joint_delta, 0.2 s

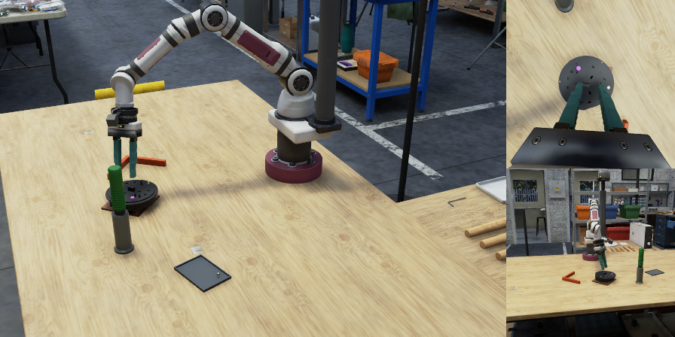R joints 7 45 83 4 55 96, 498 -7 855, 13 21 -97, 77 -63 -4, 30. Camera 764 1471 1605, -35 -82 -45, -92 40 -1

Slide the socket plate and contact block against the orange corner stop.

R457518467380536626500
